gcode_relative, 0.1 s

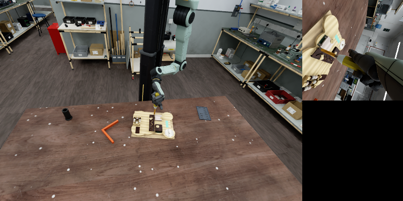R 99 -434 936, -19 -89 -40, 98 -17 -9, 0, tips 80 115 95, 28 41 86, 6 39 69, -16 37 60. Base. Camera 347 -1039 1592, -28 68 -68, 89 45 9

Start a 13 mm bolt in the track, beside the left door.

G91 G1 X-1.1 Y0.0 Z0.1
